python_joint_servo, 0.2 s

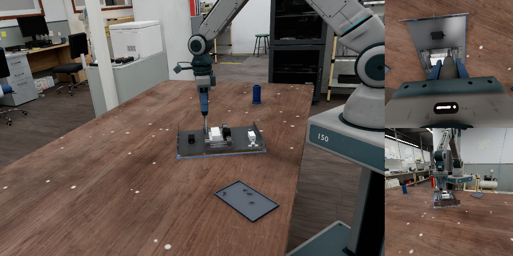R joints 66 38 6 99 -5 43 -27, 316 -464 137, 0 0 -100, -51 -86 0, 34. Torso joints 524. Base. Camera 864 394 497, -45 -80 -40, -85 52 -7
arm.servo_j([1.143, 0.665, 0.101, 1.729, -0.086, 0.755, -0.468])
arm.gripper.move(0.034)
torso.move(0.524)
base.move(0.000, 0.000, 0.000)

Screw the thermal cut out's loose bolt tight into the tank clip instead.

arm.servo_j([1.141, 0.670, 0.099, 1.729, -0.088, 0.754, -0.466])
arm.gripper.move(0.000)
